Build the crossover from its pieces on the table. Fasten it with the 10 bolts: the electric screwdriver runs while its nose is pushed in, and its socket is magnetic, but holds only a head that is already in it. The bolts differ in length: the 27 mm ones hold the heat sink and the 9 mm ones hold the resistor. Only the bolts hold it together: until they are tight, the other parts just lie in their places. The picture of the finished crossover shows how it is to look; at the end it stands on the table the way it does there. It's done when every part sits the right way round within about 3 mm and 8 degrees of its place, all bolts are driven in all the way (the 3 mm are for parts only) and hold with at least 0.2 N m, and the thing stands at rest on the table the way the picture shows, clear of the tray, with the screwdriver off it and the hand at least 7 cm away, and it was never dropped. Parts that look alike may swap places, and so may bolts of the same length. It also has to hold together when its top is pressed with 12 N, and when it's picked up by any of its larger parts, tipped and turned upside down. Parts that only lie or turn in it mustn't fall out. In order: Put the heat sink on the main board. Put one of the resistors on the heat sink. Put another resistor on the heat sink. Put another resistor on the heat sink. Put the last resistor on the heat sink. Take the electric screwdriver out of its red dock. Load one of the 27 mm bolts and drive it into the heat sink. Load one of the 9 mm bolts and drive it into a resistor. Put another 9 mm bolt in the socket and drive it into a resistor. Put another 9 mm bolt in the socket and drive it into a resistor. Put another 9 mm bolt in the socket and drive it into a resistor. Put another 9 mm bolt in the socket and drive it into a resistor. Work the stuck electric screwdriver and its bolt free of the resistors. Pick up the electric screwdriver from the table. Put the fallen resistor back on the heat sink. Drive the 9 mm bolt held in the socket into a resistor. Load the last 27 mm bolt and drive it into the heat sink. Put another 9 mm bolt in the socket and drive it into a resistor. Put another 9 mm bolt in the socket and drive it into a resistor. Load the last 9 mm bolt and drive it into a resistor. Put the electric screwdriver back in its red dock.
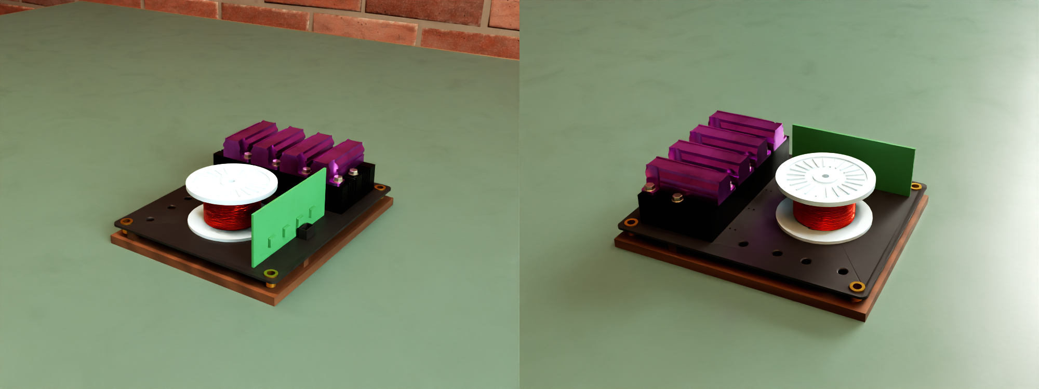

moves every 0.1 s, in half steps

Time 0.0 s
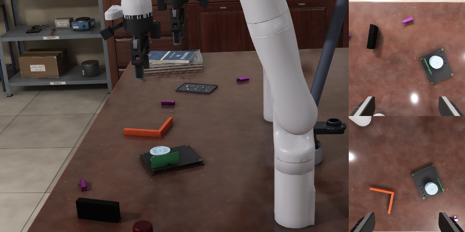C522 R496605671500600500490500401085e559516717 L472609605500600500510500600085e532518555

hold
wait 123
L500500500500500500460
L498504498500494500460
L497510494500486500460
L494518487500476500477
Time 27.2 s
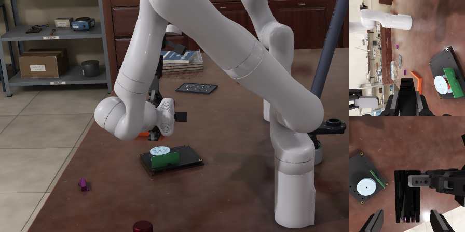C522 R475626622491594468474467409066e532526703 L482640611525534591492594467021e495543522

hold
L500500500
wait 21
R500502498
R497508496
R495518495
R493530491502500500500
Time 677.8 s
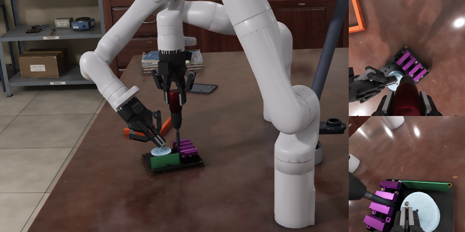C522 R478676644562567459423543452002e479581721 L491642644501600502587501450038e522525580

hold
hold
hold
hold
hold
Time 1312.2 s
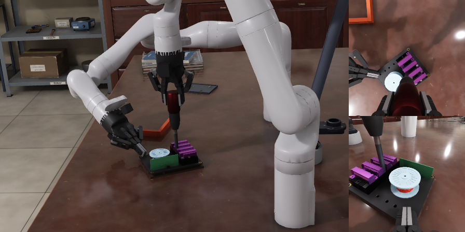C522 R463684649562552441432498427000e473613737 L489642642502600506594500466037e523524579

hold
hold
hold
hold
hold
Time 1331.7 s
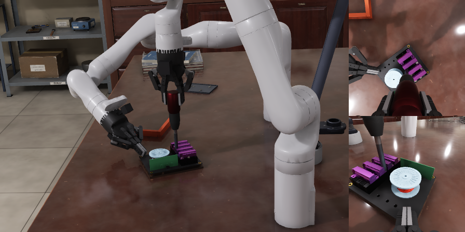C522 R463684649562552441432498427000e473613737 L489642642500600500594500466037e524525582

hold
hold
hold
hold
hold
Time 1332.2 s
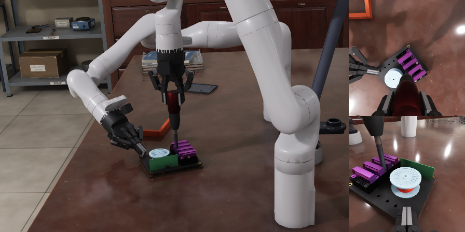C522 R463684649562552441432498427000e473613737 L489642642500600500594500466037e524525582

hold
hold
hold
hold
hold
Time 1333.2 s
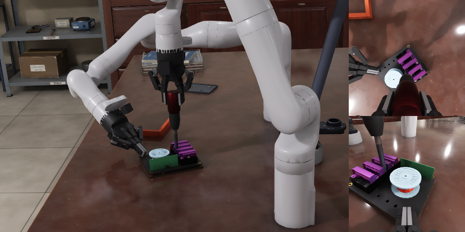C522 R463684649562552441432498427000e473613737 L489642642500600500594500466037e524525582

hold
hold
hold
hold
hold
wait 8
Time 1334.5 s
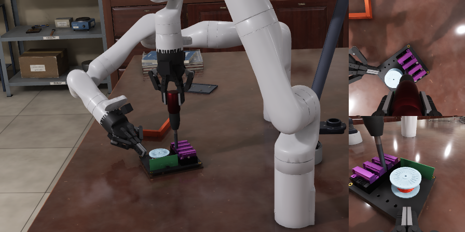C522 R463684649562552441432498427000e473613737 L489642642500600500594500466037e524525582

hold
hold
L500500500500494500500
L500500500500482500500
L500500500500472500500
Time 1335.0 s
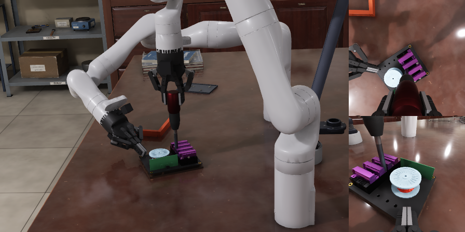C522 R463684649562552441432498427000e473613737 L489642642500600500597500475037e524525582

L500500500500468500500
L502500500498468500500
L502500500500468500500
L500500498500468500500
L500500498500468500500
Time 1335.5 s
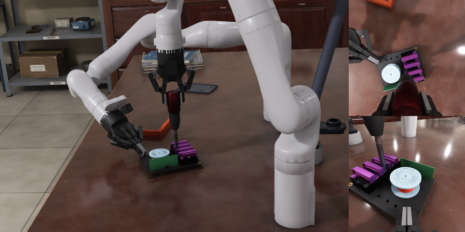C522 R463684649562552441432498427000e473613737 L489642641500600500600500501037e526524583

L500500500498470500500
L500500500500470500500
L500500500500468498500
L500500500498468498500
L500500500498468500500
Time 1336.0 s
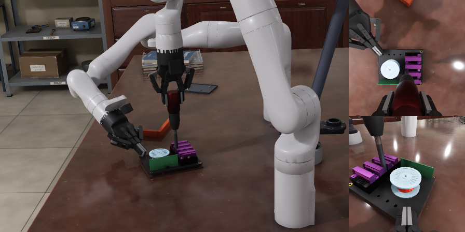C522 R463684649562552441432498427000e473613737 L489642642500600500595500532037e528524585

L502500500500468500500
L502500498500468500500
L500500500500470498500
L500500500500470498500
L500500500500468498500
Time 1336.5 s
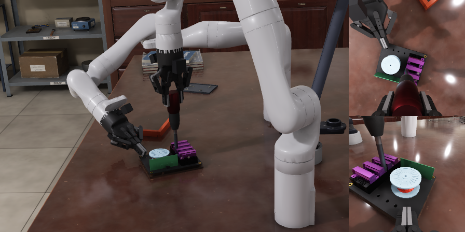C522 R463684649562552441432498427000e473613737 L489642641500600500582500558037e530524586

L502500500500476500500
L502500502498488500500
hold
hold
hold
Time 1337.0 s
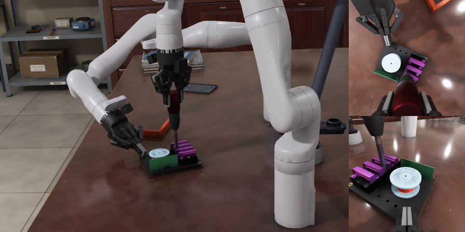C522 R463684649562552441432498427000e473613737 L489642642499600500576501564037e536524591

L500500500500498498500
L500500500500494498500
L502500500500492498500
L502500500500490500500
L502500500500490500500
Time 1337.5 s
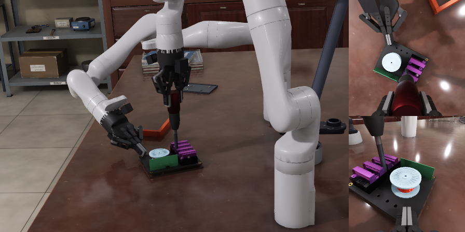C522 R463684649562552441432498427000e473613737 L489642641499600500573501569037e539524593

L500500500500490498500
L500500500500490498500
L500500500500490498500
L500500502500490498500
L500500500500488498500
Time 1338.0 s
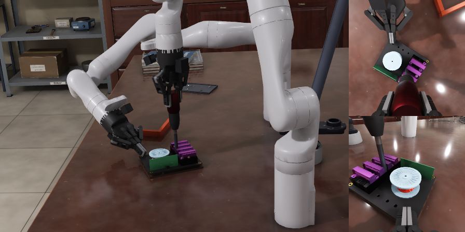C522 R463684649562552441432498427000e473613737 L489642641499600500566501575037e543525598

L502500500500488500500
L502500500500490500500
L500500502500490498500
L498500500500490498500
L500500500500490500500
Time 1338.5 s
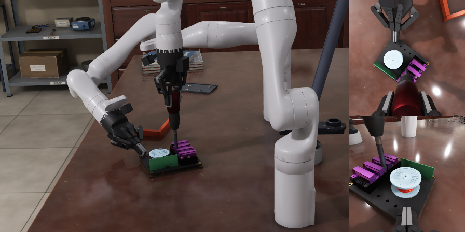C522 R463684649562552441432498427000e473613737 L489642642499600499558501582037e548527603

L500500500500488500500
L500500500500486500500
L500500500500486500500
L500500500500486500500
L500498500500486498500
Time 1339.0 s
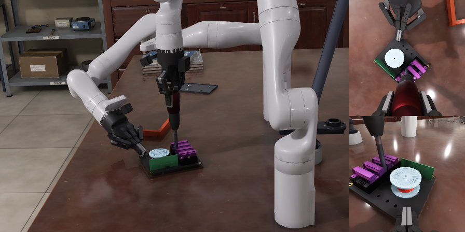C522 R463684649562552441432498427000e473613737 L489642642499600499548501588037e555531610

L500498500500488500500
L500498502500488500500
L500498502500486500500
L500498500500486498500
L500498500502488500500
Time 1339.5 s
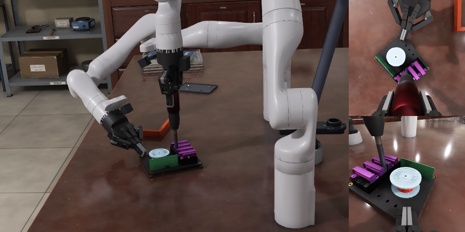C522 R463684649562552441432498427000e473613737 L489642642499600499536501593037e560536618

L500498500502492500500
hold
hold
hold
L500500500500500500520
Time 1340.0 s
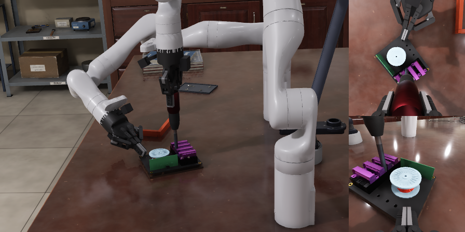C522 R463684649562552441432498427000e473613737 L489642642499600499534501594037e561537620

hold
hold
hold
hold
hold
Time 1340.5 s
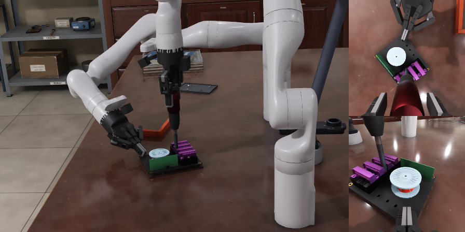C522 R463684649562552441432498427000e473613737 L489642642499600499534501594057e561538620

hold
hold
hold
hold
hold
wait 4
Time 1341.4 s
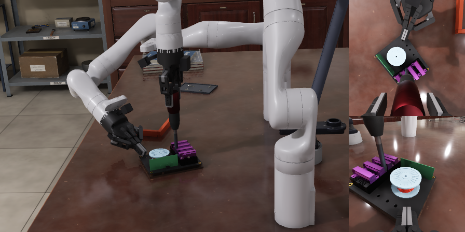C522 R463684649562552441432498427000e473613737 L489642642499600499534501594057e561538620

hold
hold
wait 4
L500500500500508500500
L500500500500526500500
L500500500500540500500
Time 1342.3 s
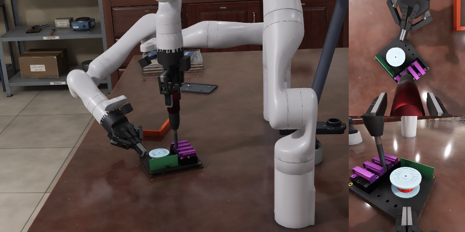C522 R463684649562552441432498427000e473613737 L489642642499600499541501591057e561537619

L500500500500546500500
L500500500500548500500
L500500498500546500500
L502500500500546498500
L500500500500546500500
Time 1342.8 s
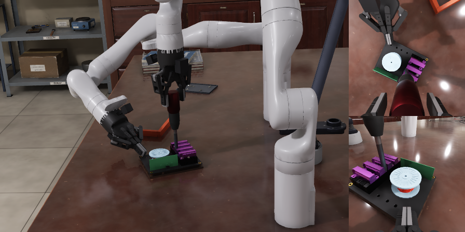C522 R463684649562552441432498427000e473613737 L490642641499600500575501566057e558533615

L498498500500546500500
L500500500500546500500
L498500500500546500500
L500500500500546500500
L500500502500546500500
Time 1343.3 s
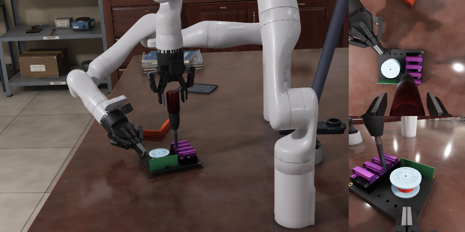C522 R463684649562552441432498427000e473613737 L489642642499600500596501529057e555530610

L500500500500546500500
L500500500500546500500
L500500500500546500500
L500500498500546500500
L500500500500546500500
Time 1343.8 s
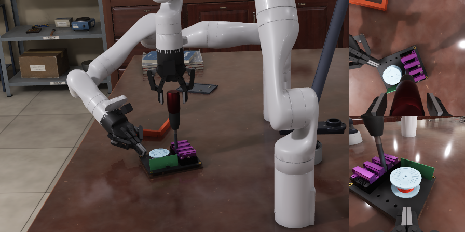C522 R463684649562552441432498427000e473613737 L489642642499600500599501486057e552528606

L500500498500546500500
L500500500500546500500
L500500500500546500500
L500500500500546500500
L500500500500546500500
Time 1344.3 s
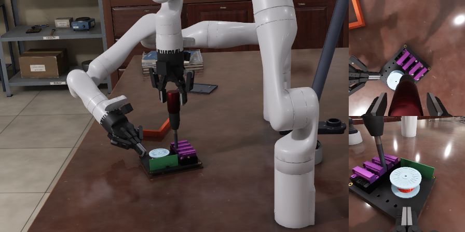C522 R463684649562552441432498427000e473613737 L489642642500600501585501447057e548527602

L500500500500546500500
L500500502500546500500
L500500502500546500500
L500500500500546500500
L500500500500546500500
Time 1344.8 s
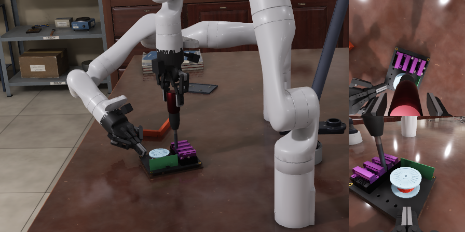C522 R463684649562552441432498427000e473613737 L489642642500600501555501416057e546526600

L500500500500546500500
L500500500500546500500
L500500500500544500500
L500500500500546500500
L500500500500546500500
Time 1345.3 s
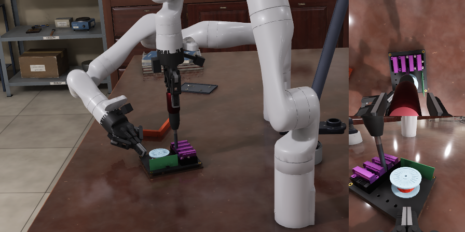C522 R463684649562552441432498427000e473613737 L489642642500600500516500401057e543525597

L500500500500546500500
L500500500500546498500
L500500500500546498500
L500500500500546500500
L500500500500536500500
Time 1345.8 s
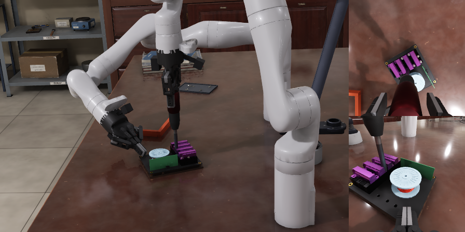C522 R463684649562552441432498427000e473613737 L490642642501600500473500404057e540524595

hold
L498500500500504500500
hold
hold
hold
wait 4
